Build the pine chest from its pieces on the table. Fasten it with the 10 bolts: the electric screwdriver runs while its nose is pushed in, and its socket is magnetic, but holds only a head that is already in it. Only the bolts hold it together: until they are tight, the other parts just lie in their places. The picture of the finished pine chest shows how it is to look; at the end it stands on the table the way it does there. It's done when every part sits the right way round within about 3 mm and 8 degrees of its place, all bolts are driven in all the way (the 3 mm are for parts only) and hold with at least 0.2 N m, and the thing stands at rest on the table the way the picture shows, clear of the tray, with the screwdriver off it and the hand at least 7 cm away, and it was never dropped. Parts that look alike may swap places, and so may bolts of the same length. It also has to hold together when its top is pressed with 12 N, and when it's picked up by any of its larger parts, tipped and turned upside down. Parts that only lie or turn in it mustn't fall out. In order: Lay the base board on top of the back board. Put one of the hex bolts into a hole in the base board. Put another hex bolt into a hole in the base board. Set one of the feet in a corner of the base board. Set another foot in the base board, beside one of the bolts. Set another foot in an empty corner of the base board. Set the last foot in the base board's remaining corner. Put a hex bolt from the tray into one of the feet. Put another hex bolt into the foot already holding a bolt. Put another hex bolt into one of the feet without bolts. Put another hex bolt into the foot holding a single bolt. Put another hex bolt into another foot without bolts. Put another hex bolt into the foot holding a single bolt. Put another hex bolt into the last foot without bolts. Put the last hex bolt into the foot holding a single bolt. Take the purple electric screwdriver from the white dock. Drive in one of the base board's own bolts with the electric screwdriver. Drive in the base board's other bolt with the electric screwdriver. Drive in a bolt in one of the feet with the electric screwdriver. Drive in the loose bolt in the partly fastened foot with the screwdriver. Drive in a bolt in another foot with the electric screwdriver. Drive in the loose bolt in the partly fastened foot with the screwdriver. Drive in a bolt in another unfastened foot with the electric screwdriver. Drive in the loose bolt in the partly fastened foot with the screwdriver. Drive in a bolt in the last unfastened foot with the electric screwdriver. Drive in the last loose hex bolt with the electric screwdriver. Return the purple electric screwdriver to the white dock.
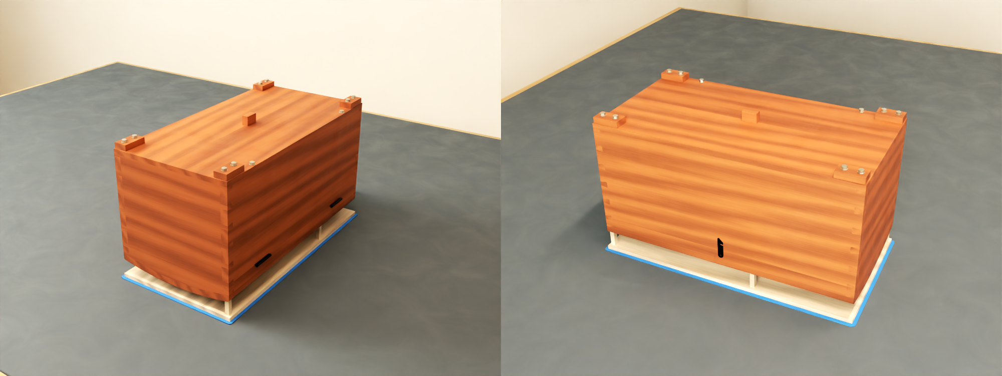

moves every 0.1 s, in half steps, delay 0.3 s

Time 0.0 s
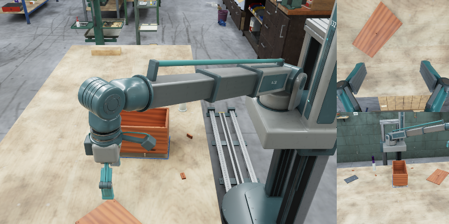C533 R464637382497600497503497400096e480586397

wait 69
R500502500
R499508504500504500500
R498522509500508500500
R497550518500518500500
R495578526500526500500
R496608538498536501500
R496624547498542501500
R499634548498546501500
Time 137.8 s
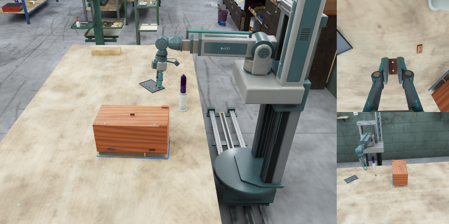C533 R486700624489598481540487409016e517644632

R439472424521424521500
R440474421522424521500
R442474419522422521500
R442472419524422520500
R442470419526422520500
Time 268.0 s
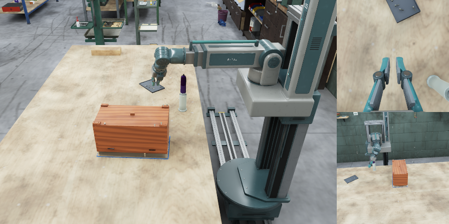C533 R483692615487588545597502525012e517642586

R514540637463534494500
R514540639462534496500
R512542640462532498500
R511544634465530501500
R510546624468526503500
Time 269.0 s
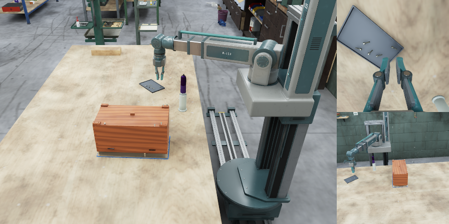C533 R487710664502600501599498485012e510650649

R501510502
hold
hold
hold
hold
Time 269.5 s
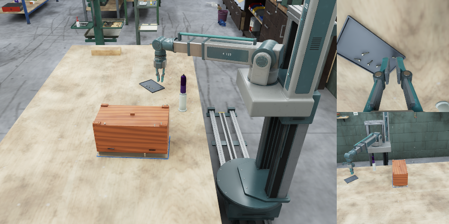C533 R488715668501600498598499482012e510655655

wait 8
R500500500500498500500
R499502498500492500500
R499504496500484500500
R497506497500470500500
R496508495500460500500
R495508495498452501500
R495510495498450501500
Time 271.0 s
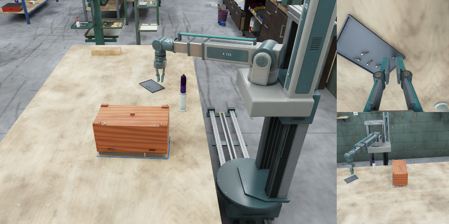C533 R488715667501600498599499485012e510655655

R495510495498448501500
R495510495500448500500
R496510495500448500500
R496510495500448500500
R496510495500448500500
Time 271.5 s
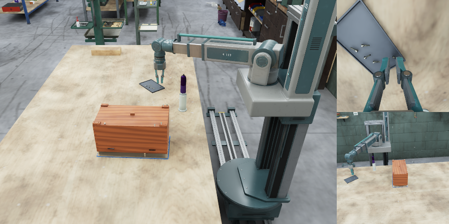C533 R487716666502600498599499515012e509656654

R496510495498446501500
R496510495498446501500
R496510495498448501500
R496512495500452500500
R497514497500460500500
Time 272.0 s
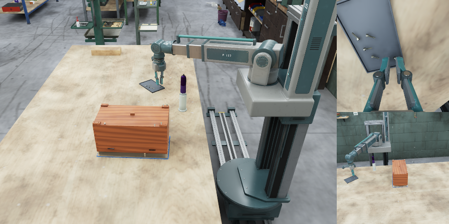C533 R486718665503600499588498548012e508658654

R499516496500472500500
R499516496
R499514496
R497512497
R496508499
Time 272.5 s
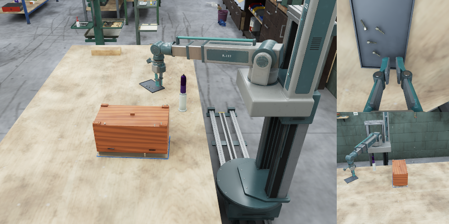C533 R486721664503600500569498572012e508660653

R491504498
R487502499
R485500500
R488494501
R492486502
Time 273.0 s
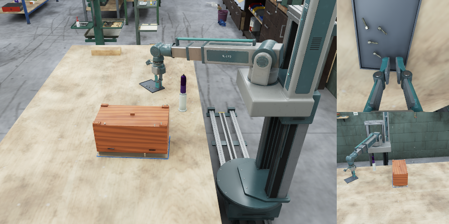C533 R485723663503600500567498574012e507662653

R500474506
R505466511
R508466512
R507472510
R504480507
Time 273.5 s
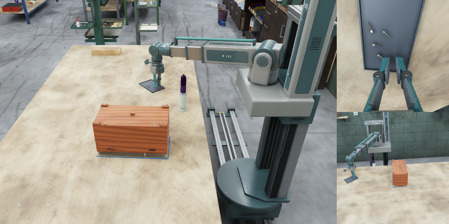C533 R483721663503600500567498574012e505660653

R502488506
hold
R501496502
hold
hold
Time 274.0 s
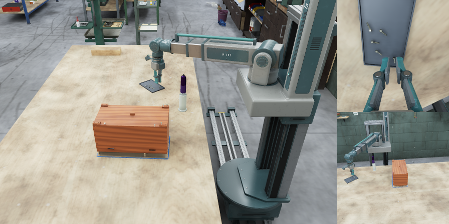C533 R484716665503600500567498574012e506656654

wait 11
R500502500
R500508500500498500500
R499516498500494500500
R500528500500490500500
R500538500500488500500
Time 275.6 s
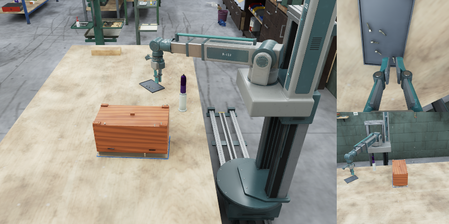C533 R484716666503600500567498574012e506656655

R500540500500490500500
R500536500
R500526500500496500500
R499516498
R499508498
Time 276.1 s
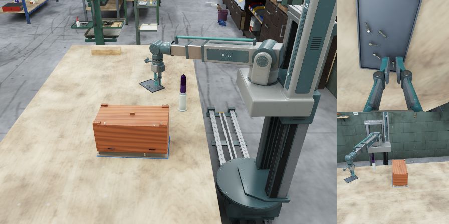C533 R484721665503600500563498578012e506660655

R501504498
hold
R502502499500500500488
hold
hold
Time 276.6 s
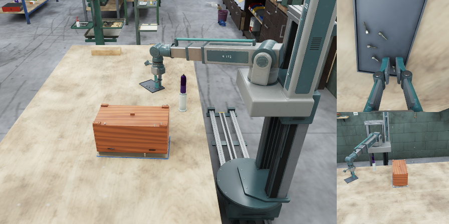C533 R484724665503600500562498579012e506663654

hold
hold
hold
hold
hold
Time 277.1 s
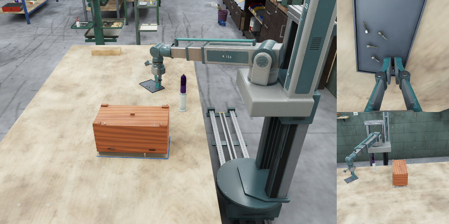C533 R485724665503600500562498579006e506663654

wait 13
R500496500
R500490500
R502480499
R502470491502500501500
R499462473506498500500
R499456451510498499500
R499452421518496497500
R500452398522496498500
